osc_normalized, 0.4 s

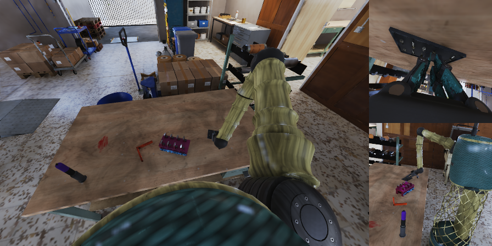R 568 -557 800, 63 -44 -64, 57 82 0, 11. Base. Head -27 47. Camera 121 -37 1618, 61 -31 -73, -45 -89 0

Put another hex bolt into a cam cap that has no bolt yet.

[0.001, 0.002, -0.023, 0.000, 0.000, -0.007, 0.81, 0.000, 0.000, 0.000, 0.000, 0.000]
